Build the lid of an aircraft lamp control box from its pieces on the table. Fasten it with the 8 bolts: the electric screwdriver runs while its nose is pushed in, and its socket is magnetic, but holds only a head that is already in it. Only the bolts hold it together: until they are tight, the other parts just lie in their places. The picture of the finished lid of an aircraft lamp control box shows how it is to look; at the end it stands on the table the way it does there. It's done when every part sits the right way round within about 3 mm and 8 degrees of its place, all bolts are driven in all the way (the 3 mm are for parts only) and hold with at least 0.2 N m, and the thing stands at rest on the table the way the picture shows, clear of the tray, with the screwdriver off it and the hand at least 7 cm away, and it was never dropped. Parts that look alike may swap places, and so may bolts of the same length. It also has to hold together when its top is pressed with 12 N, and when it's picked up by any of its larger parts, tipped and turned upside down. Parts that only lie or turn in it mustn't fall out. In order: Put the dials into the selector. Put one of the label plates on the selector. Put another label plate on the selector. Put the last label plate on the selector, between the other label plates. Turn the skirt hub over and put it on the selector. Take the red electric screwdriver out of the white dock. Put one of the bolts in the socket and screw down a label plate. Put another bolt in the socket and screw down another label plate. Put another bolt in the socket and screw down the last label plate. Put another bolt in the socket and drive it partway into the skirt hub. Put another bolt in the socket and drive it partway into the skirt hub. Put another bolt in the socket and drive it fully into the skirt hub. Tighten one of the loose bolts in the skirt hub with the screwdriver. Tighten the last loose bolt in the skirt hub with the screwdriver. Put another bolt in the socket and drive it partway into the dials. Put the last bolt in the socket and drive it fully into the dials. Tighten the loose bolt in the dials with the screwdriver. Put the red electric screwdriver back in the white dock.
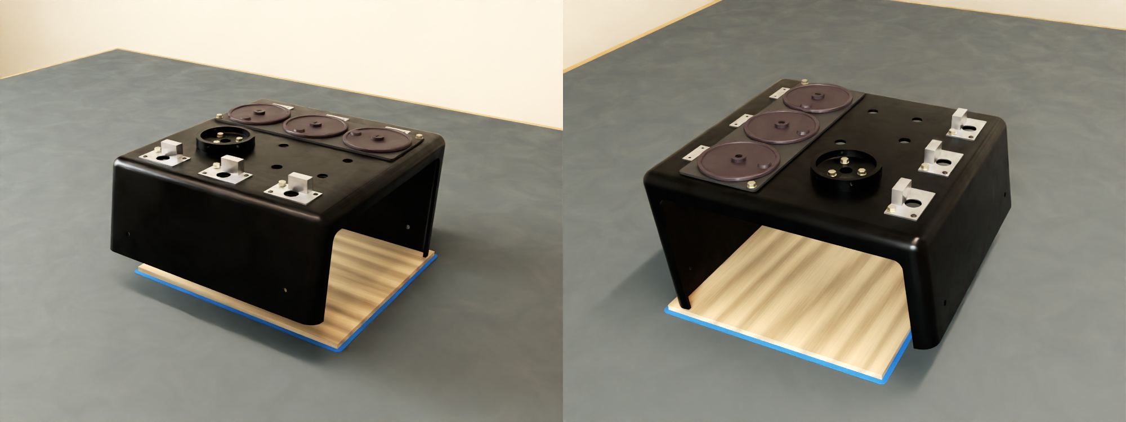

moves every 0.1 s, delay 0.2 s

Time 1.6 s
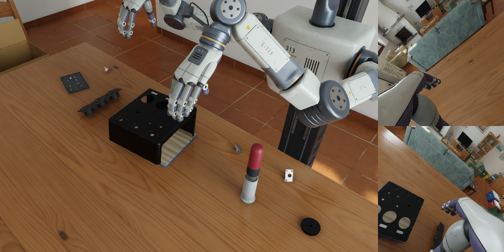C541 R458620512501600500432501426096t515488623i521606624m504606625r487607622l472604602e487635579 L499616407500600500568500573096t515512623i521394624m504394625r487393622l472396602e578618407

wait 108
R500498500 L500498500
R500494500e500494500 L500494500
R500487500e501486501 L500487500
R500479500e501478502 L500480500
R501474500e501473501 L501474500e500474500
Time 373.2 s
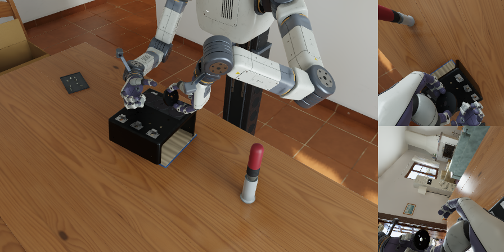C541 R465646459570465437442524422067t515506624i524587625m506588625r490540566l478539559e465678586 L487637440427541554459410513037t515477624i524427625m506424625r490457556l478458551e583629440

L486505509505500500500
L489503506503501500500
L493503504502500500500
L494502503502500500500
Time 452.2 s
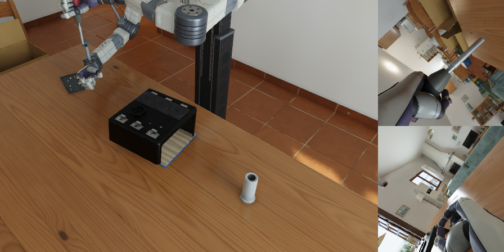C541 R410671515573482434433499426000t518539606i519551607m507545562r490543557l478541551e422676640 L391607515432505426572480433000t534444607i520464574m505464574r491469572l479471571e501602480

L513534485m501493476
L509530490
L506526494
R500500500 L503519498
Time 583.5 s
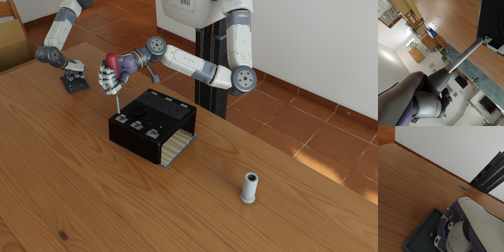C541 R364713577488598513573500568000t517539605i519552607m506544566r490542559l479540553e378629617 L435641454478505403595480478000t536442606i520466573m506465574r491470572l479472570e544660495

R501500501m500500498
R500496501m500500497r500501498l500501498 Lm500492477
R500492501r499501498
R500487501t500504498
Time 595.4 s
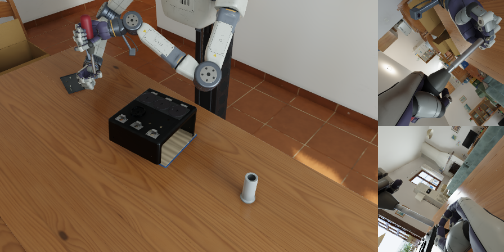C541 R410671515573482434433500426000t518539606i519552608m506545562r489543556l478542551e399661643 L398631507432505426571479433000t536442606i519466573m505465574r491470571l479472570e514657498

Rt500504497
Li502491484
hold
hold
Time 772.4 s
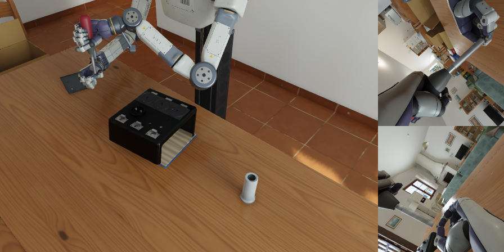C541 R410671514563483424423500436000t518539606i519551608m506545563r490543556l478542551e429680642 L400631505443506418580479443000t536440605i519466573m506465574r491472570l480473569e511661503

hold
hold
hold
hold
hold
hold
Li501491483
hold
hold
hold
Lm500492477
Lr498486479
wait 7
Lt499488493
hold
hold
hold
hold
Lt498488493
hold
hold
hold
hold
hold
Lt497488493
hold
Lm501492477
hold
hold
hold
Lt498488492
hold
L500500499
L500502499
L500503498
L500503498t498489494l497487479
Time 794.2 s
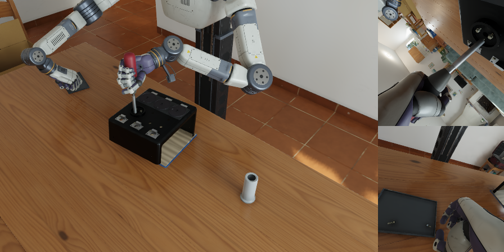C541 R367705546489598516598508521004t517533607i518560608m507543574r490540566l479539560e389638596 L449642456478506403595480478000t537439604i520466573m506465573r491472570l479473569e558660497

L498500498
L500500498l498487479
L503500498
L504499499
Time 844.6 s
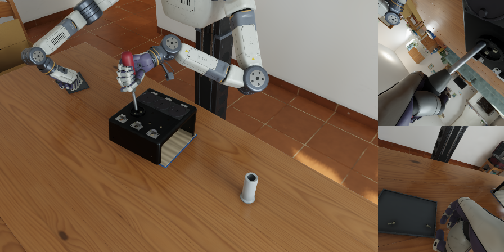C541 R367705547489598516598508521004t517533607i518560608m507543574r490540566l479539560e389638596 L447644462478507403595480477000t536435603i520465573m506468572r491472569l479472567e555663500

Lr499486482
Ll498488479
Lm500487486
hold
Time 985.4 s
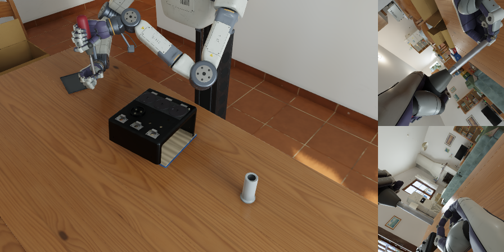C541 R410671514562483424423500437000t518539606i519552608m507545563r490543556l478542551e400662645 L399631503444509418581483443000t537435602i520465572m505467572r491472568l479472566e511658500

Lm500488484
hold
Ll500487479
hold
hold
Lr499484487
hold
hold
Lm501488485l499488480
hold
hold
Lt497494496
Lr498484487l498488480
Lm500488485
hold
Lr497484487l499488480
hold
hold
Lm499488484
hold
hold
hold
hold
Lt498494497
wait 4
Lm500488485r498484487
L501500500
L501502500
L501504500
L501504500t497493496
L501504499
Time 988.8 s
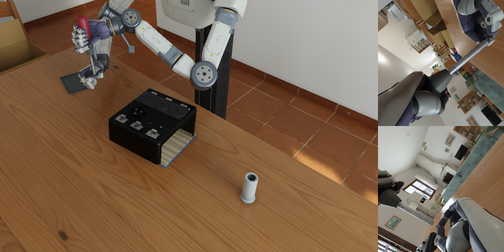C541 R410671514562483424423500437000t518539606i519552608m507545563r490543556l478542551e400662645 L399632503444509418581484443000t537435602i520465572m505467572r491472568l479472566e511658500

L501503500r499484487
L501502500
L501501500
L500501500
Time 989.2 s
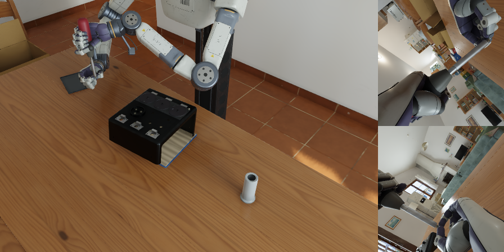C541 R410671514562483424423500437000t518539606i519552608m507545563r490543556l478542551e400662645 L400634503444509418581483443000t537435602i520465572m505467572r492472568l479472566e512659500

L500501500
Lm501488485
L501500500r498484487
L501500500500500500500
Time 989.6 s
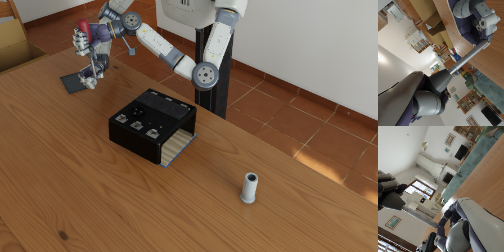C541 R410671514562483424423500437000t518539606i519552608m507545563r490543556l478542551e400662645 L400634503444509418581483443000t537435602i520465572m505467572r492472568l479472566e513659500

L502499501
Ri501494496 L501499502
hold
L499500501m500488484r497484487
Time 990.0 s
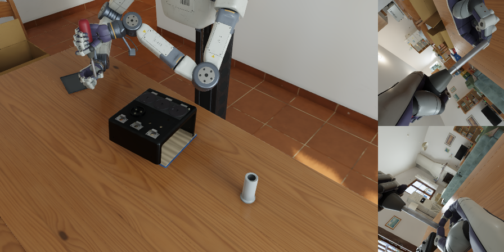C541 R410671514562483424423500437000t518539606i519552608m507545563r490543556l478542551e400662645 L400635503444508418581484443000t537435602i520465572m506467572r492472568l479472566e513660501

L498500500
L498500499
L499499498m499488485
L501499498
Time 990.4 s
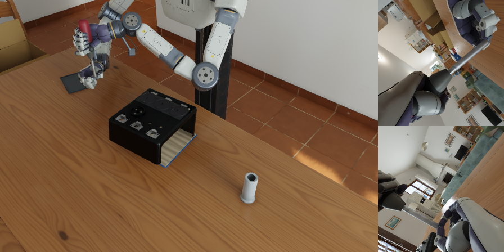C541 R410671514562483424423500437000t518539606i519552608m507545563r490543556l478542551e400662645 L399635503444509418581483443000t537435602i520465572m506467572r491472568l479472566e513660501

L503499498
L503500499
L502500501
hold
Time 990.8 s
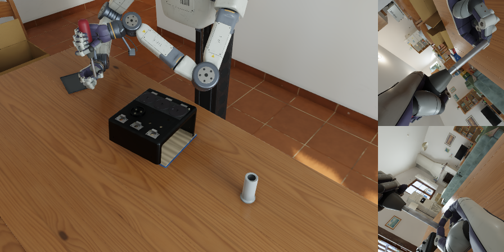C541 R410671514562483424423500437000t518539606i519552608m507545563r490543556l478542551e400662645 L400635503444509418581484443000t537435602i520465572m505467572r491472568l479472566e513659500

L499500502
hold
hold
Lr498484487
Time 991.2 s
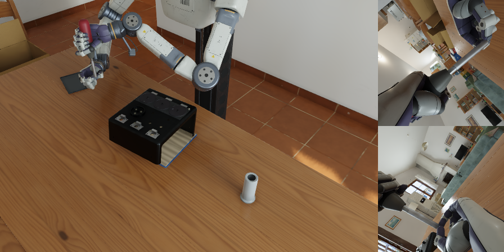C541 R410671514562483424423500437000t518539606i519552608m507545563r490543556l478542551e400662645 L400635503444509418581484443000t537435602i520465572m505467572r491472568l479472566e513660501

Lm500488484
hold
L500498500
L500497500
L500496500
L501494500l500487480
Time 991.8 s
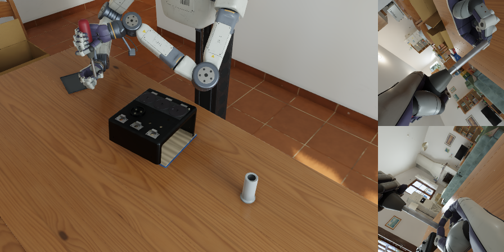C541 R410671514562483424423500437000t518539606i519552608m507545563r490543556l478542551e400662645 L400635503444509418581484443000t537435602i520465572m505467572r491472568l479472566e513660501

L501493500r499484487
L500493500
L500494501
Ri501495497 L500496501
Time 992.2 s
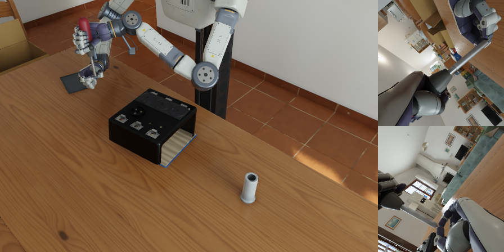C541 R410671514562483424423500437000t518539607i519551608m507545563r490543556l478542551e400662645 L400633503444508418581484443000t537435602i520465572m505467572r492472568l480472566e512659500

Ri501497498m500500501 Lm501488485l499488480
Ri501496498
Rt500505498 Lr498484487
Rm500500499 Ll498488480
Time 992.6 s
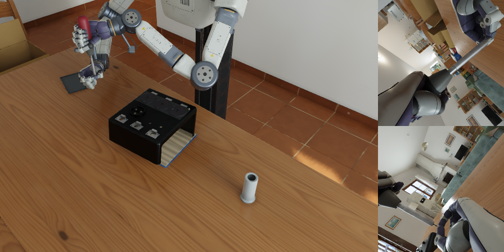C541 R410671514562483424423500437000t518540606i520550607m507545563r490543556l478542551e400662645 L400632503444508418581483443000t537435602i520465572m506467572r492472568l479472566e512658500

Rt500505497m500500499
Lm500488485r497484487
hold
hold
Li502492481l499488480
Lm499488484
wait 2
L500499499501499500500
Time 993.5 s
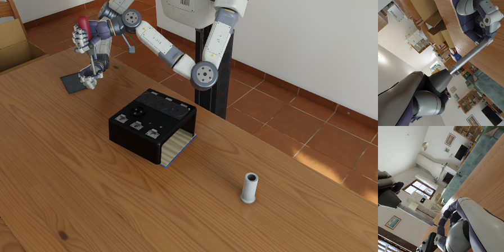C541 R410671514562483424423500437000t518540606i520550607m507545563r490543556l478542551e400662645 L400632503444508418581483443000t537435602i520465572m505467572r491472568l479472566e512658500

hold
L500500500
hold
Lr498484487
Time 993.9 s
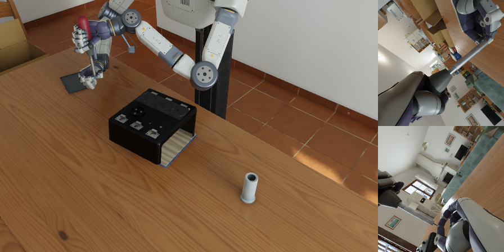C541 R410671514562483424423500437000t518540606i520550607m507545563r490543556l478542551e400662645 L400632503445508417581484444000t537435602i520465572m505467572r491472568l479472566e511659500

hold
Lm500488485
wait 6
Lr499484487
hold
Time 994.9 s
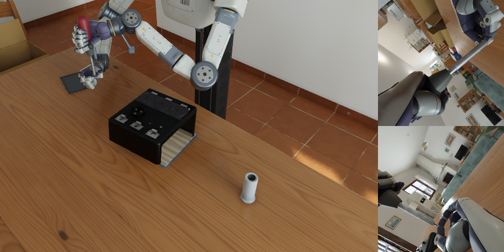C541 R410671514562483424423500437000t518540606i520550607m507545563r490543556l478542551e400662645 L400632503444508417581484444000t537435602i520465572m505467572r491472568l479472566e512659500

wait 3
Lr498484487
hold
Lm501488484
hold
hold
Lr497484487
hold
Lm500488485
R499500501 L501498500501501499500
R497500505t500501498i500500499m500499503r500499502l501499502 L503497500501501497500l500487479
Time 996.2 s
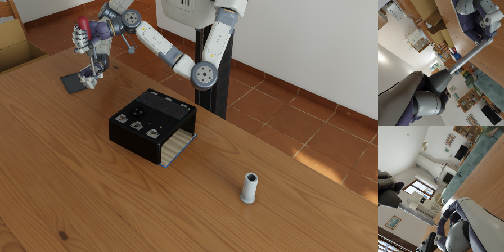C541 R410671514562483424423500437000t518540606i520550607m507545563r490543556l478542551e400662645 L400632503444508417581484444000t537435602i520465572m506467572r491472568l479472566e512659500

R493499511t500496500i499506500m500498507r500498507l500499503 L506495499502502494500
R488496520t499493501i498510501m500499507r500498508l501497506 L511494498504503489500m499488484
R484490528t499494501m500500506l501498506 L516494496505506484500
R481484535m499500506r500499503l500499504 L521496495507510480500l499488480
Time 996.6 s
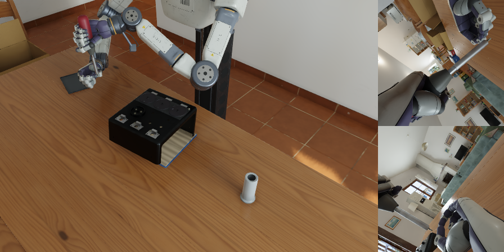C541 R408671517562483424422500437000t518539606i519553607m507543567r490541561l478541554e399661647 L401631503443513419579480442000t537435602i520465572m506467572r491472568l480472566e512657498

R480480539m499499503r500500502l500500502 L524498494508514478500
R480477540m500500502l500500501 L526499493508518479500r498484487
R481476540r500500501 L527500492509521483500
R481474540 L527501491510524489500l499488480
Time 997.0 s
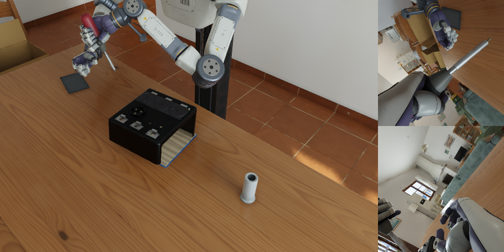C541 R400664532562483423422500437002t517534607i518560608m506543573r490540565l479539559e395651659 L410631501438535430561466429000t537435602i520465572m505467572r491472568l479472566e514646488

R481474540 L527502491510526495500
R481475540 L526502491510526500500m500488485
R480475540 L525503491510526505500
R479474540 L523503491509526510500i502493480
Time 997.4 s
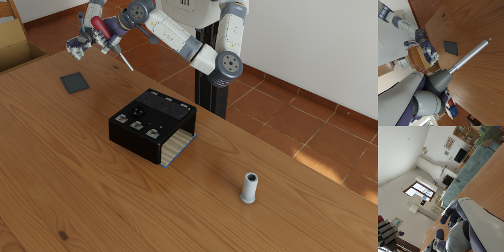C541 R392654548562483423422500437003t517534607i518560608m507543574r490540566l479539559e391635672 L420633499424550459529469409000t537435602i520465572m505467572r491472568l479472566e527639481

R480474541 L522505492508525514500t497494497l498488480
R481474541 L521505492506522518500
R482476539 L519506492506519520500r499484487
R484478535 L516507493505517519500
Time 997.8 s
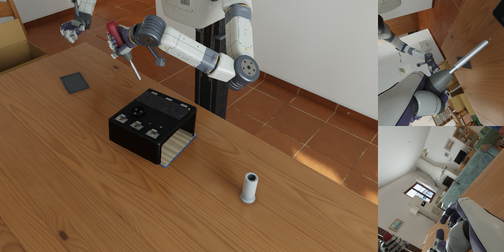C541 R383644565562483423422500437003t517534607i518560608m507543574r490540566l479539559e391615682 L429634498408539494498481402000t537435602i520465572m505467572r491472568l479472566e541644482

R486482529 L513510495504515517500l499488480
R489488521 L509511496503510512500m501488485
R493493513 L505512497502506507500
R497497506 L502510499501503503500r498484487
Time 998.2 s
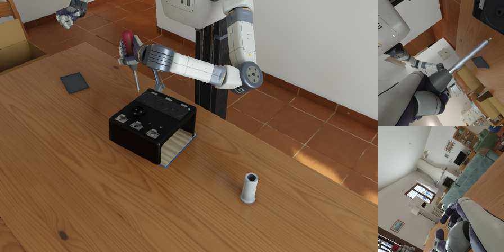C541 R377635578562483423422500437003t517534607i518560608m507543574r490540566l479539559e393596687 L435636496402513517481485403000t537435602i520465572m505467572r492472568l479472565e546653489

L501508500t497493496
L500505500
L500502500
Lm500488485
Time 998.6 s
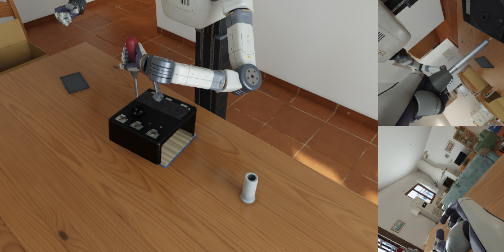C541 R375634580562483424422500437003t517534607i518560608m507543574r490540566l479539559e394593687 L436640496403508521478485404000t537435602i520465572m506467572r492472568l479472566e546657492

hold
L501499501499500498500
hold
L500499500r497484487
hold
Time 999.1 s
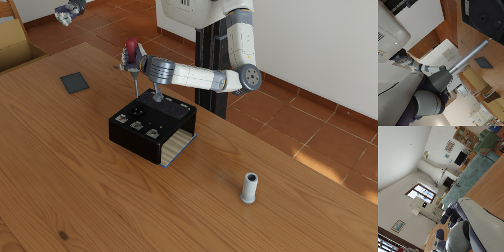C541 R375634580562483424422500437003t517534607i518560608m507543574r490540566l479539559e393593687 L436640496403509521478485404000t537435602i520465572m506467572r492472568l479472565e547657492

Lm499488485
hold
hold
Lr498484487
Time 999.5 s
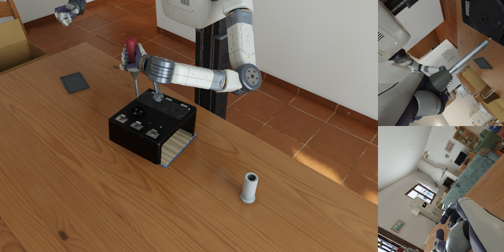C541 R375634580562483424422500437003t517534607i518560608m507543574r490540566l479539559e393593687 L436640496403509521477485404000t537435602i520465572m505467572r491472568l479472565e546656491

Lt497493495
hold
hold
Lm500488485
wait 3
Lt498494497l500488480
Lm501488484r499484487
hold
Ll499488480
hold
Lr498484487
hold
hold
Lm500488485
hold
L499499500
L498500498
L497500497
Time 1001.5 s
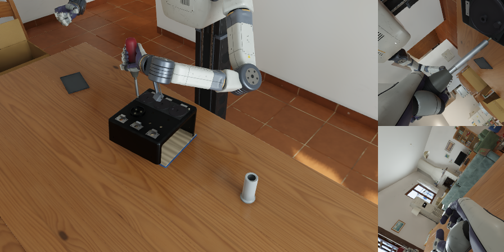C541 R375634580562483424422500437003t517534607i518560608m507543574r490540566l479539559e393593687 L436640496403509521477485404000t537435602i520465572m506467572r492472568l479472566e546656491

L498500497
L499500499m499488485r497484487
L500501500
Lt497494496
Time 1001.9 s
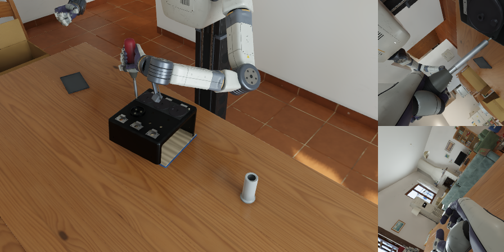C541 R375634580562483424422500437003t517534607i518560608m507543574r490540566l479539559e393593687 L435640495403509521477484404000t537435602i520465572m506467572r492472568l479472566e545656491

L500501501i501492481l498488480
L500501501
L500502500
L501502500t497495497
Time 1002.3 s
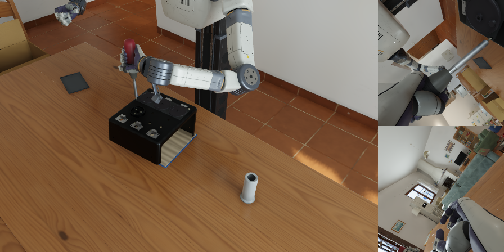C541 R375634580562483424422500437003t517534607i518560608m507543574r490540566l479539559e393593687 L435641495403509521477485404000t537435601i520465572m505467572r491472568l479472565e545657491

L501502500m500488485
L500502500
L500502500r499484487l499488480
L500503501m501488485
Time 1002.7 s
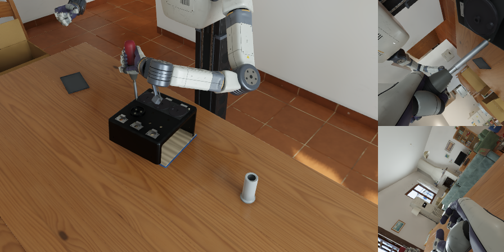C541 R375634580562483424422500437003t517534607i518560608m507543574r490540566l479539559e393593687 L435642495403509521477485404000t536435601i519465572m505467572r491472568l479472565e545657492

L500499500
L500499500t497495498
Li502493481
hold
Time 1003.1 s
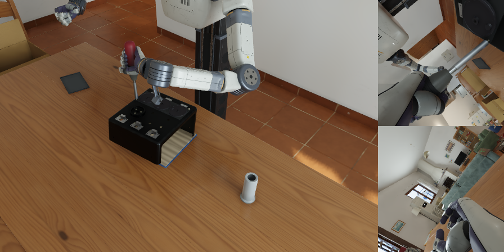C541 R375634581562483424422500437003t517534607i518560608m507543574r490540566l479539559e393593687 L435643495403510521477484404000t536435601i519465572m506467572r492472568l479472565e545657492

L500499501500500500500l499488480
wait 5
Lm500488484
Lt498494496r498484488
L500500499500500500500
L500500498
L501500499
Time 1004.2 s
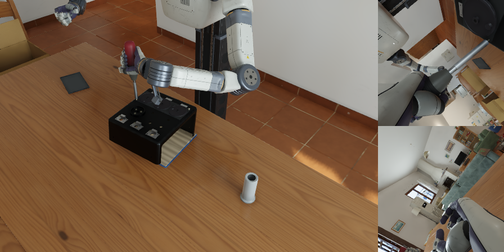C541 R375634580562483424422500437003t517534607i518560608m507543574r490540566l479539559e393593687 L435643495403509521477484404000t536435602i519465572m506467572r492472568l479472565e545657492

L501500501
L501500502
L500500503m499488485r497484487
L499500503
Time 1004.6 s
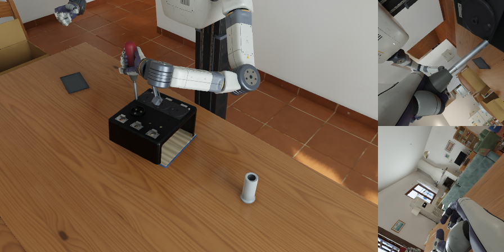C541 R375634580562483424422500437003t517534607i518560608m507543574r490540566l479539559e393593687 L435643494403509521477484404000t537435602i520465572m506467572r492472568l479472565e545657492

L498500502l500488480
L497500501r498484487
L497500500
L498500498l499488480
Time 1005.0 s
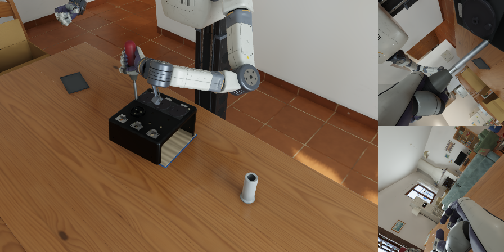C541 R376634580562483424422500437003t517534607i518560608m507543574r490540566l479539559e393593687 L435643495403509522477484404000t537435602i520465572m505467572r491472568l479472565e545657492

L499499497m500488485
L501499497
L502500498
L503500500
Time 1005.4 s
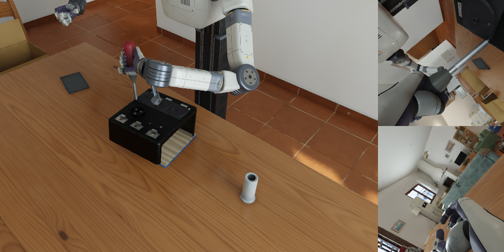C541 R376634580562483424422500437003t517534607i518560608m507543574r490540566l479539559e393593687 L434643494403510522477484404000t537435602i520465572m505467572r491472568l479472565e544657492

L503500501m501488485
L502500502
L501500504r499484487
L500500504
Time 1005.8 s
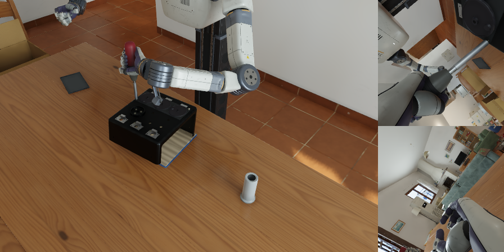C541 R375634580562483424422500437003t517534607i518560608m507543574r490540566l479539559e394593687 L435643494403509521478485404000t537435602i520465572m505467572r491472568l479472565e545657492

L498500504
L496500503
L496500501
L496500499
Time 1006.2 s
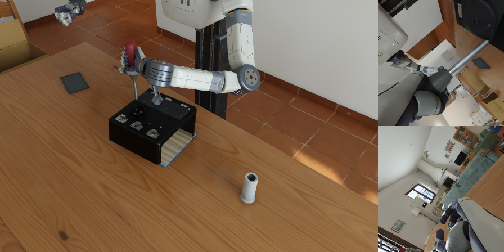C541 R375634580562483424422500437003t517534607i518560608m507543574r490540566l479539559e393593687 L435643495403509521477483404000t537435602i520465572m506467572r492472568l479472566e545657492

L497499497r498484487
L499499496
L501499497m500489484
L501500498
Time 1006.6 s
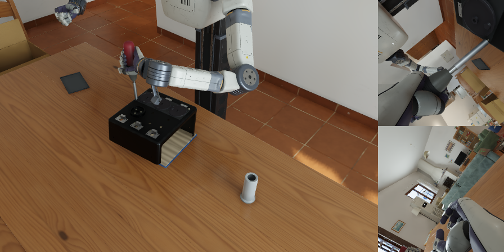C541 R376634580562483424422500437003t517534607i518560608m507543574r490540566l479539559e393593687 L434643495403510522477484404000t537435602i520465572m506467572r492472568l479472566e544657492

hold
hold
hold
Lm499488485
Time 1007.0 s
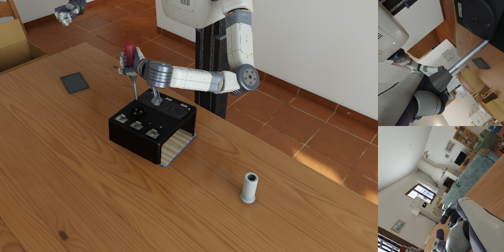C541 R376634581562483424422500437003t517534607i518560608m507543574r490540566l479539559e394593687 L434643494403509521477485404000t537435602i520465572m506467572r492472568l479472565e545657492

Ll498488480
Le465533534
hold
Lr497484487
hold
Lm500488485
